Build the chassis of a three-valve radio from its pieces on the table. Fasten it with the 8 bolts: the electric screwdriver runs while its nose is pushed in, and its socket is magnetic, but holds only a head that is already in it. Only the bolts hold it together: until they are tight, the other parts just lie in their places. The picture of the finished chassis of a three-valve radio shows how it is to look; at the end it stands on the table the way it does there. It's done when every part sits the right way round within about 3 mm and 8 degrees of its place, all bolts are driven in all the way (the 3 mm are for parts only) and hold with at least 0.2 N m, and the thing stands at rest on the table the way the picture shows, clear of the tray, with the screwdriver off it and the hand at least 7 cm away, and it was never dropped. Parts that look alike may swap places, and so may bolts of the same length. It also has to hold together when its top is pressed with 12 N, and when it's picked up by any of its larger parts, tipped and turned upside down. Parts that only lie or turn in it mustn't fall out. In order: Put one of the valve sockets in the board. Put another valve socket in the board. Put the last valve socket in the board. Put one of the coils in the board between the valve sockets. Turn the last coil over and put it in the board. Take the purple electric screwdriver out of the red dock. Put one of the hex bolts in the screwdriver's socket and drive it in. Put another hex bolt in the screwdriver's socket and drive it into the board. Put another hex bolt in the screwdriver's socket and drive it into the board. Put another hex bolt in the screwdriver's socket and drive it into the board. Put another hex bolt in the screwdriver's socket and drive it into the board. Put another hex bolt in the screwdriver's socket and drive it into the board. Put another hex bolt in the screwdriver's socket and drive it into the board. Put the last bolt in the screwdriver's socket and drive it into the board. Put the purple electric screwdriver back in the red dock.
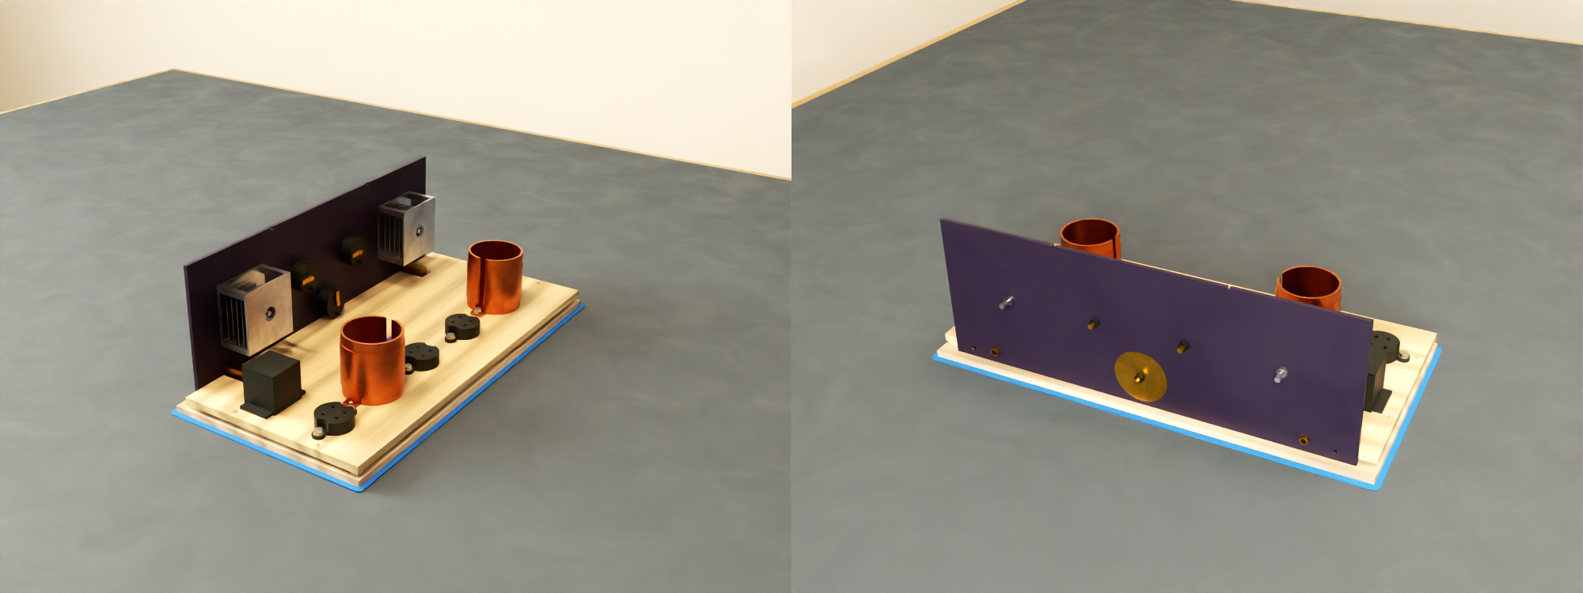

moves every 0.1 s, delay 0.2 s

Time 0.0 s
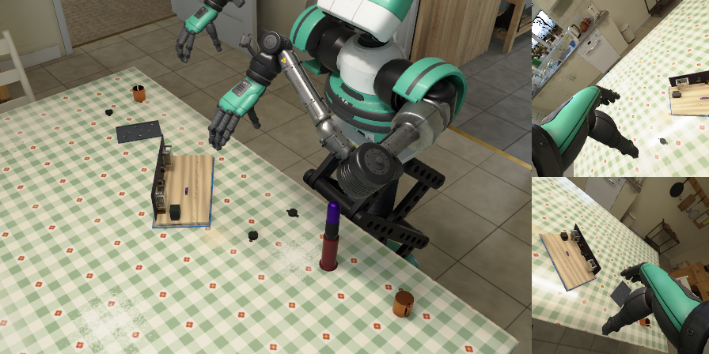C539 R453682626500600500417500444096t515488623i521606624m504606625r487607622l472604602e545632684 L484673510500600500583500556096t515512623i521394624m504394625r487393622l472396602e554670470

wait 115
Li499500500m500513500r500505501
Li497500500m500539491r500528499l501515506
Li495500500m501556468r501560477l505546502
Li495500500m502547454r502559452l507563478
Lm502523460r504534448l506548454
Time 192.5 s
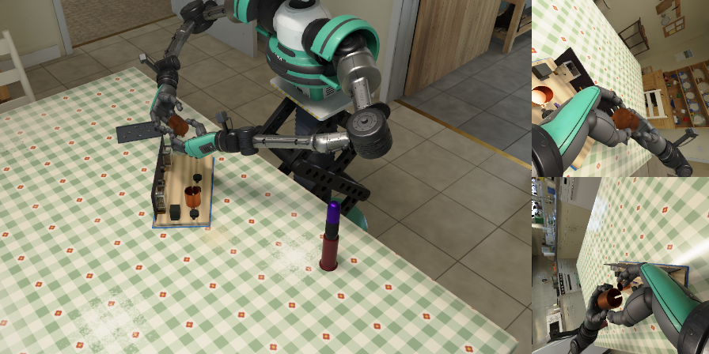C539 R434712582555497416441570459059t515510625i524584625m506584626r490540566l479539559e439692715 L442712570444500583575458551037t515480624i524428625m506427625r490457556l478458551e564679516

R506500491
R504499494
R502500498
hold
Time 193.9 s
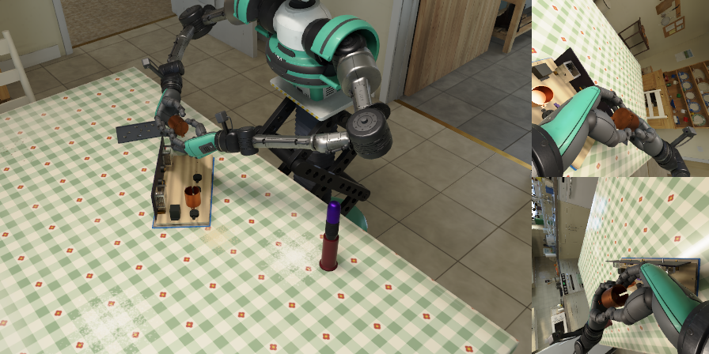C539 R436712578554495416443571459043t515517625i524576626m506574625r490540566l479539559e438695712 L442712570444500583575458551037t515480624i524428625m506427625r490457556l478458551e563679516

Rt500501500i500499500m500498500
Rt500508499i499496499m500494499r500501499l500500499
Rt501515497i499493499m500491498r500500497l500500497
Rt501519496i499490498m500490497l501500497
Rr500500497
Rt502520496i499489498m500489497r500500497l501501498
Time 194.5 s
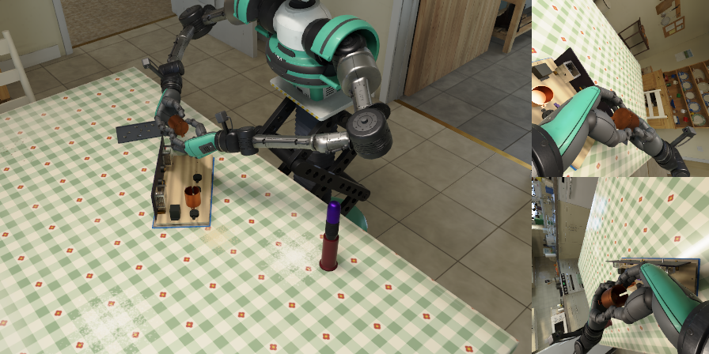C539 R436712578554495416443571459038t515520624i524573626m506573626r490540563l479539557e438695712 L442712570444500583575458551037t515480624i524428625m506427625r490457556l478458551e564679516

Rl500500498
Rr500500497l500500498
Rl500500498
Rr500501497l500501498
Rr500501497l500501498
Rl500501498 Lt501489498i499506499m500505499
Rr500501498 Lt500498500i500501500m500501500
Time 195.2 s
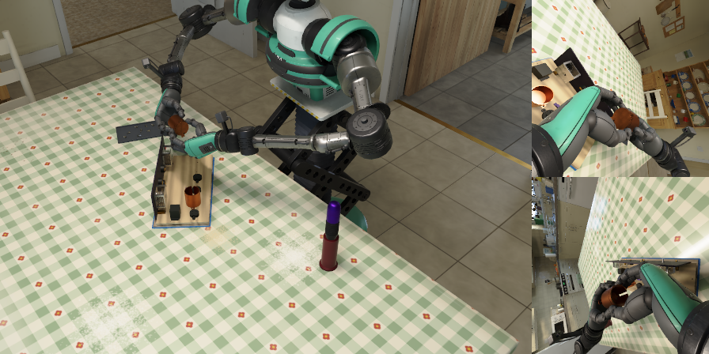C539 R436712578554495416443571459037t515520625i524572626m507572626r490540559l479540553e438695712 L442712570444500583575458551037t515480624i524428625m506427625r490457556l478458551e564679516

Rl500501499 Lt500501500i500499500m500499500
Rt502520495r500501499 Lt500501500i500498500m500498500
Rr500502499 Lt500502500i500498500m500498500
Lt500502500i500497500m500497500
Lt500507500i500493500m500493500r500502502l500501501
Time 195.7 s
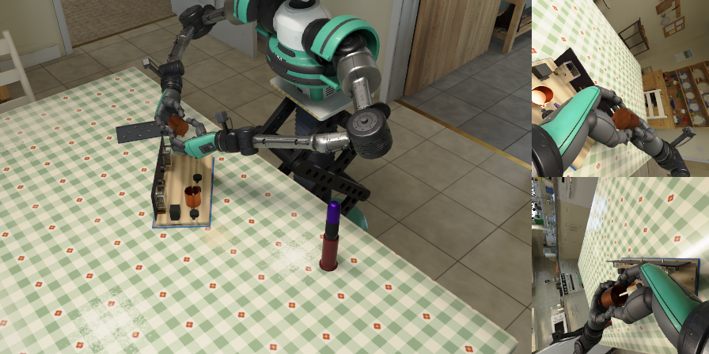C539 R436712578554495416443571459037t515520625i524573626m507572626r490542556l478542551e438694712 L442712570444500583575458551042t515482625i524425626m506425625r490457556l478458551e564679516

Lt500509500i500490500m500490500r500501504l501503503
Lr500503505l500502505
R500499500 Lr500501506l500501503
Lr500500504l500500502
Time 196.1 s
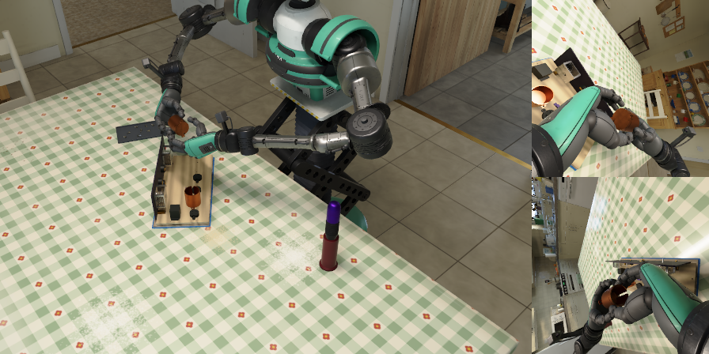C539 R437712578554495416443571459037t515520624i524573626m507572626r490543556l478542551e438695712 L442712570444500583575458551061t515491625i524416626m506415625r490460560l478461555e564679516

Lr500500504l501500502
Lr500500502
Lr500500502l500500502
Ll500500502
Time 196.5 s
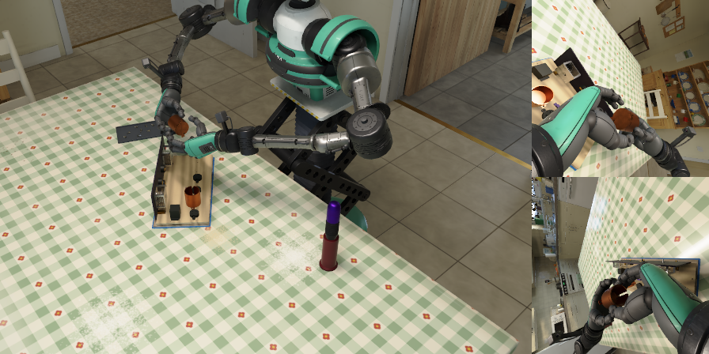C539 R436712578554495416443571459037t515520624i524573626m507572626r490543556l478542551e438695712 L442712570444500583575458551062t515492625i524415626m506415625r490460565l479461557e563679516

Lr500500501
Ll500500502
Ll500500501
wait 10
Rt503519496
hold
hold
hold
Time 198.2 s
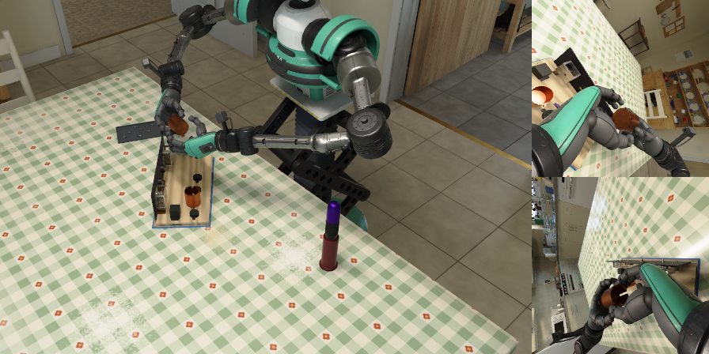C539 R436712578554495416443571459037t516520625i524573626m507572626r490543556l478542551e438695712 L442712570444500583575458551062t515492625i524415626m506415625r490460566l479461560e563679516

hold
Rt501520496
hold
hold
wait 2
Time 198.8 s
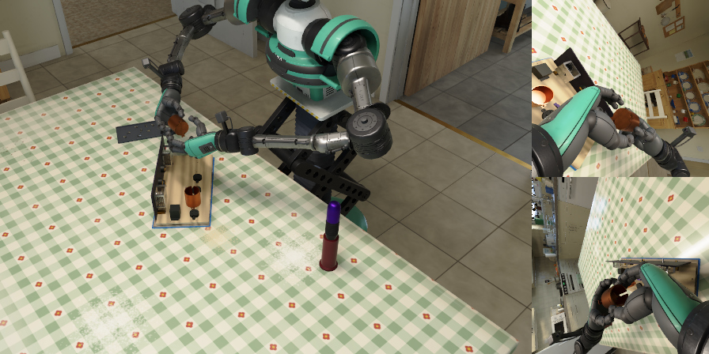C539 R436712578554495416443571459037t516520625i524573626m507572626r490543556l478542551e438695712 L442712570444500583575458551062t515492625i524415626m506415625r490460566l479461560e564679516

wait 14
Rt501520495
hold
hold
hold
hold
hold
hold
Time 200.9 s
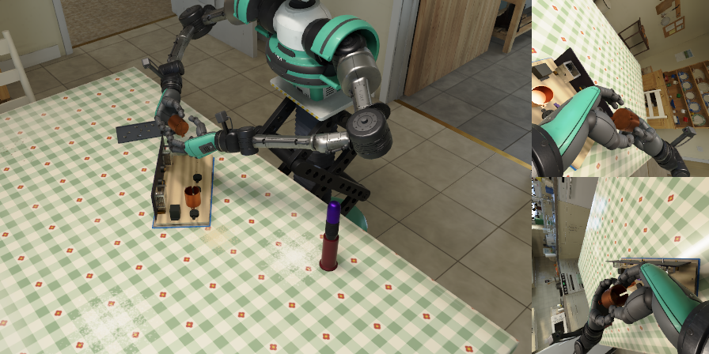C539 R436712578554495416443571459037t515520624i524573626m507572626r490543556l478542551e438695712 L442712570444500583575458551062t515492625i524415626m506415625r490460566l479461560e563679516

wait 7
L502500498
L506500491
L512499481499501500500
L519498470494503499500
R499499502 L524495463488505498500e531489503
R494500510 L524491461481508497500
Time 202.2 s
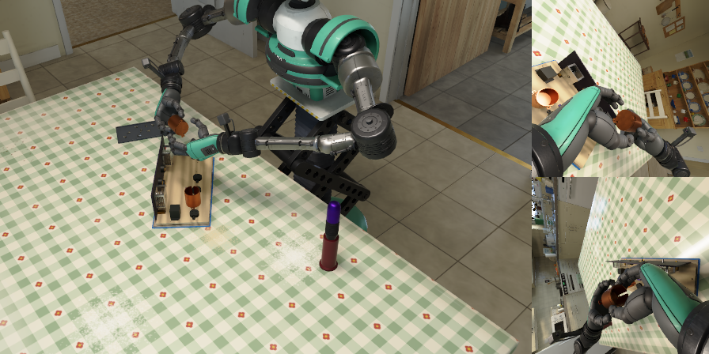C539 R436712578554495416443571459037t515520624i524573626m507572626r490543556l478542551e438695712 L445712565445501583575458551062t515492625i524415626m506415625r490460566l479461560e571679517

R491502516499498503500 L523491463475511496500
R492505515496491510500 L521490466473512496500
R496507509495484516500 L520491467474512496500
R499508503494480520500t502519496 L520491467473512497500
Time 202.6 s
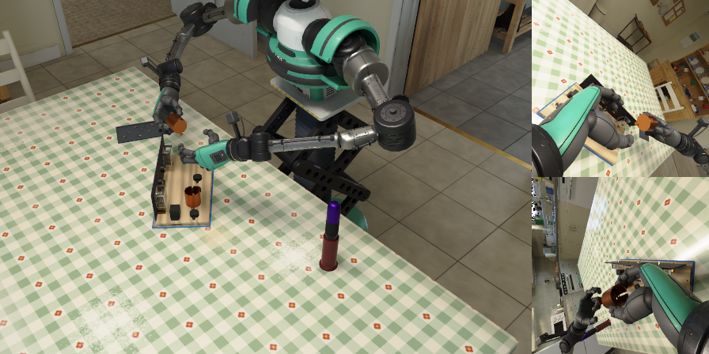C539 R434713583558497419441566455037t515520624i524573626m507572626r490543556l478542551e440693716 L457709547458533584581471552062t515492625i524415626m506415625r490460566l479461560e581672518

R502508499493479522500 L521490466472512497500
R504508497492478522500 L522491466472512496500
R505508497492478523500 L521491467472512496500
R505508498492478523500 L521491468472513496500
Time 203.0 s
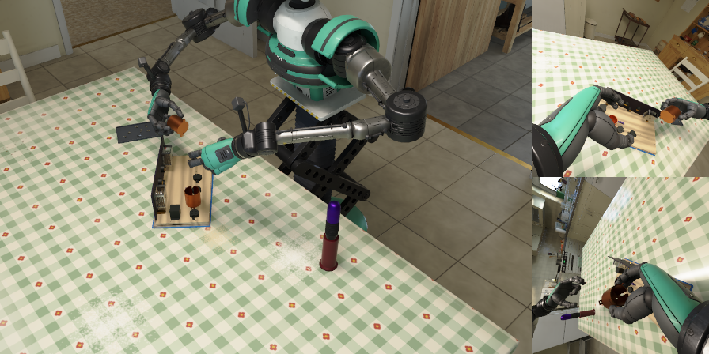C539 R435717584577508436440546434037t515520625i524572626m507572626r490543556l478542551e441701710 L465707534472563573587485547062t515492625i524415626m506415625r490460566l479461560e585668520

R505508498492479523500 L520491468472513496500
R506508497493479523500 L521492467472512496500
R506508497493478523500 L522493468472512496500
R506507497493478523500e492499477 L522493469472512496500
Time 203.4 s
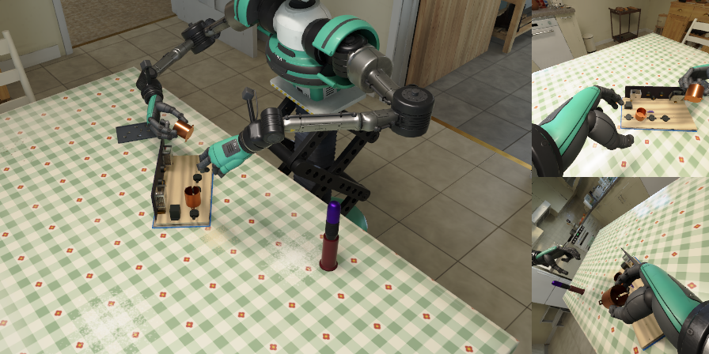C539 R437721584587529460454520413037t515520625i524572626m507572626r490543556l478542551e440706701 L475705519488588545594495534062t515492625i524415626m506415625r490460566l479461560e588666521

R507507497493478522500 L521494471474511496500
R507507498493479522500 L517495477479509497500
R507508498493479523500 L513496484485506497500
R507508499493478523500 L507498492492503498500
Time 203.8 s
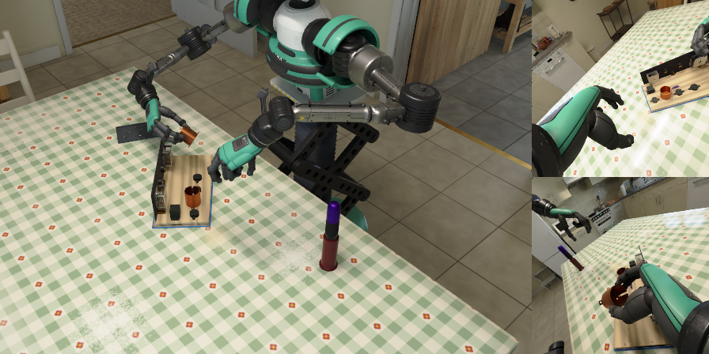C539 R440726583581557486485497401037t515520625i524572626m507572626r490543556l478542551e437706691 L485702504498600507598500518062t515492625i524415626m506415625r490460566l479461560e592664523

R508508499492478522500 L502499497
R508508499492478522500
R509508499493479523500
R509507499493479523500
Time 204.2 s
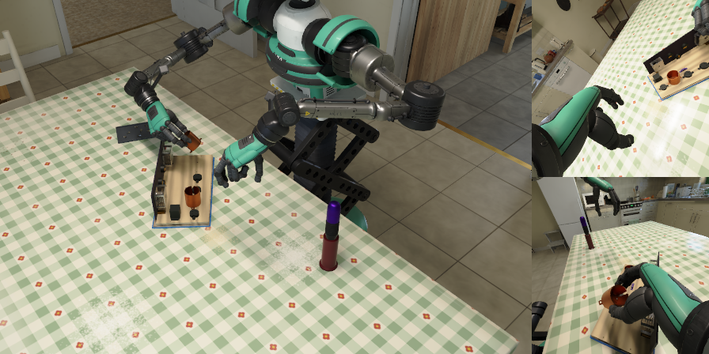C539 R442730584563577499515487402037t515520625i524572626m507572626r490543556l478542551e436705684 L487702502500600500599500515062t515492625i524415626m506415625r490460566l479461560e592664523

R509509499493478522500
R509508500493479521500e495493493
R509508500493480521500
R508507501494482519500
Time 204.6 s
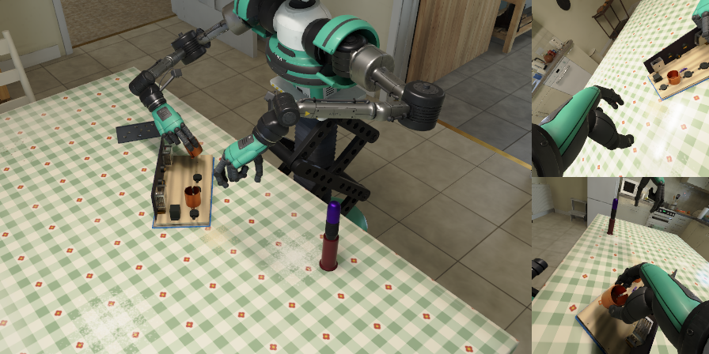C539 R445735583534594506549488414037t516520625i524572626m507572626r490543556l478542551e434703680 L487702502500600500599500515062t515492625i524415626m506415625r490460566l479461560e592664523

R508507500495484517500
R506510501496487513500
R504514501497490509500
R502515501498495505500
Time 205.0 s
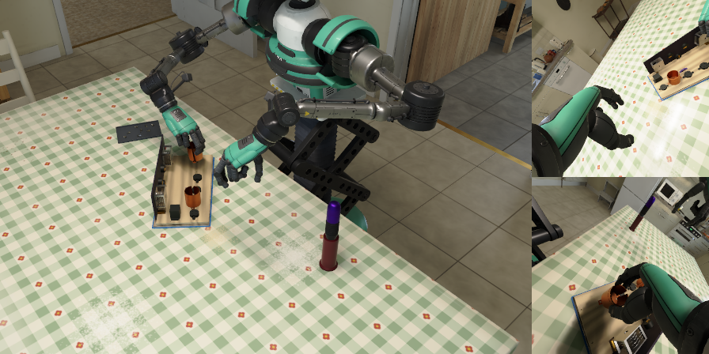C539 R447739583506600502571497430037t516520625i524572626m507572626r490543556l478542551e433702679 L487702502500600500599500515062t515492625i524415626m506415625r490460566l479461560e592664523

R501514500
R500508500
R500502500500500500500
hold
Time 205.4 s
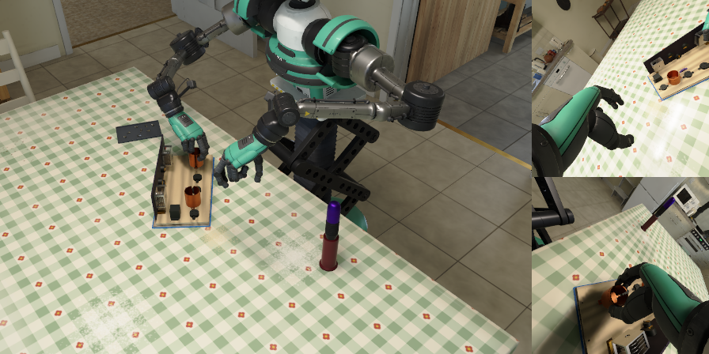C539 R447745584500600500576500435037t516520625i524572626m507572626r490543556l478542551e434703679 L487702502500600500599500515062t515492625i524415626m506415625r490460566l479461560e592664523

hold
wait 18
R500501501500499500500
R500503501500497500500
R500504501
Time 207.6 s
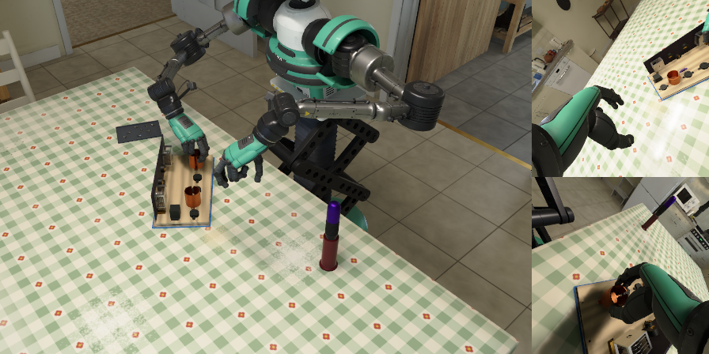C539 R447745584500600500576500435037t516520625i524572626m507572626r490543556l478542551e434703679 L487702502500600500599500515062t515492625i524415626m506415625r490460566l479461560e592664523

R500503500
R500504500500499500500
R501504500
hold
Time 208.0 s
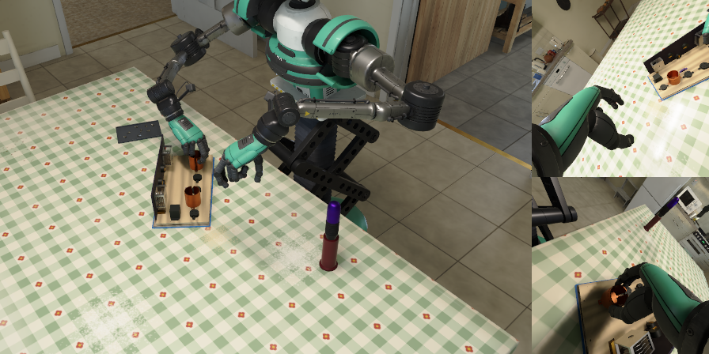C539 R447747584500600500578500437037t516520625i524572626m507572626r490543556l478542551e435704679 L487702502500600500599500515062t515492625i524415626m506415625r490460566l479461560e592664523

R500500500
hold
Rt501520495
hold
hold
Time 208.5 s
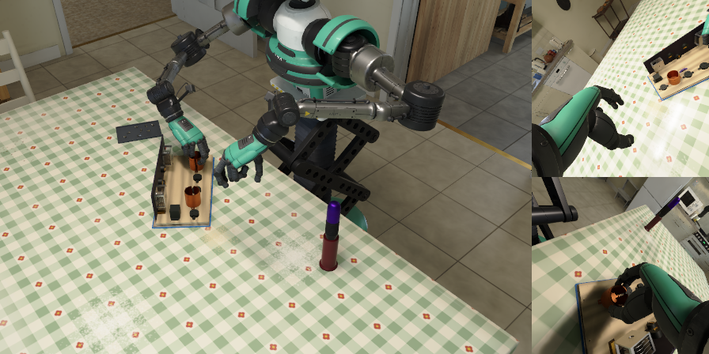C539 R447747584500600500578500438037t516520624i524572626m507572626r490543556l478542551e435704678 L487702502500600500599500515062t515492625i524415626m506415625r490460566l479461560e592664523

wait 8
Rt500519496m500491497
R501500501t500509499i499495499m500496499
Rt500499500i500501500m500500501
Rm500501500
Rt500499500i500502500m500502500
Rt500499500i500502500m500502499
Rt500497500i500503500m500503500
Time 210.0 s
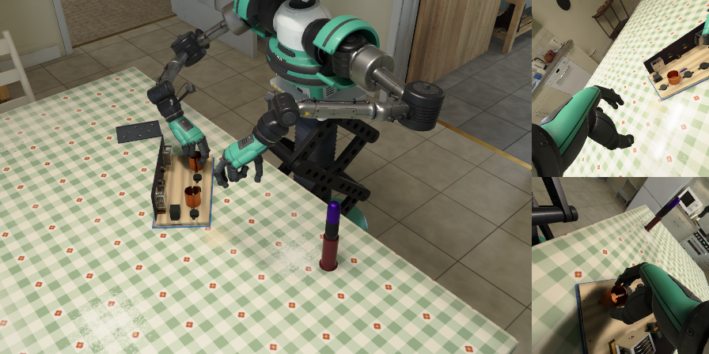C539 R447747584500600500578500438041t515518625i524574626m506574626r490543556l478542551e435704679 L487702502500600500599500515062t515492625i524415626m506415625r490460566l479461560e592664523

Rt500493500i500507500m500507500r500499502l500500502
Rt500495500m500506500r500497506l501498505
Rt500498500r500498507l500498506
Ri499501500r500498506l500498506
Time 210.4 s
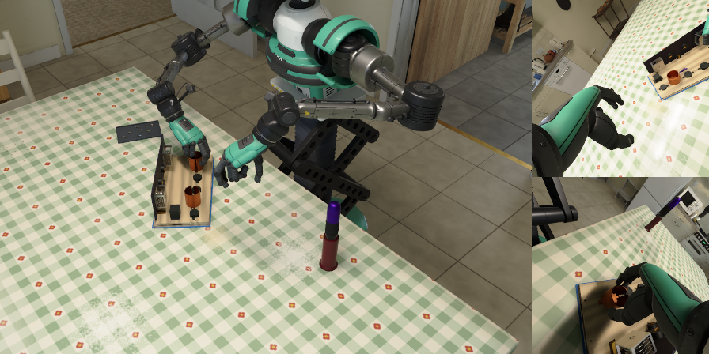C539 R447747584500600500578500438053t515512625i524581626m507580626r490541559l479541554e435704679 L487702502500600500599500515062t515492625i524415626m506415625r490460566l479461560e592664523

Rr500500505
R500499500
Rr500500502
hold
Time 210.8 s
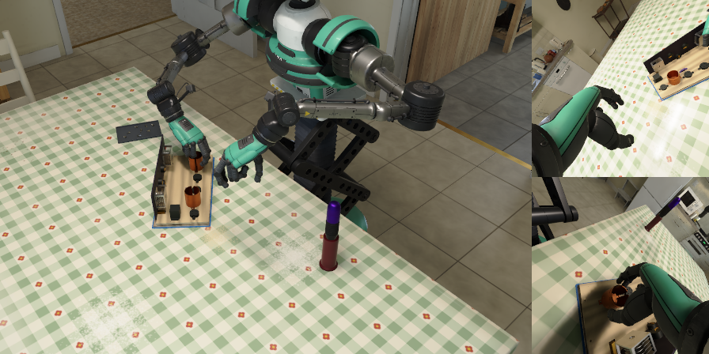C539 R447747584500600500578500438053t515513625i523581626m507581626r490541565l478539559e435704679 L487702502500600500599500515062t515492625i524415626m506415625r490460566l479461560e592664523

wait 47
R500497500 L500497500
R500490500e506498499 L501490501e501492501
R499481500499500501500e511492498 L501481501e501484501
R500474500e514482498 L501473501499500501500e501477502
R501472501e514476497 L501472501e500474501
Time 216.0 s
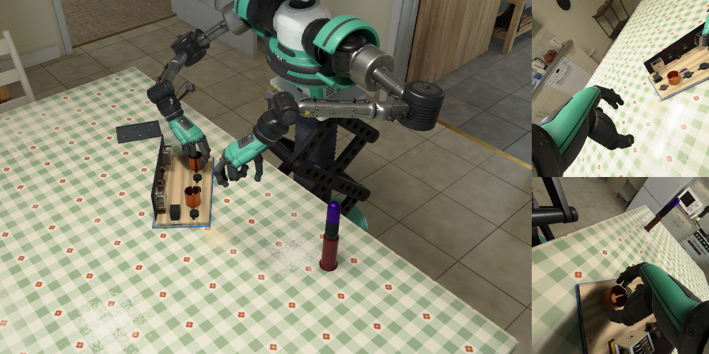C539 R447744584500600500578500438053t515513625i523581626m507581626r490540566l478539559e437703678 L487699502500600500599500515062t515492625i524415626m506415625r490460566l479461560e592661523

R501470500e514473496 L500470500e499473501
R500471500e515472496 L499471499e498475501
R500475500e515473496 L499476500e498479501
R500481500e516477496 L500481500e498485501
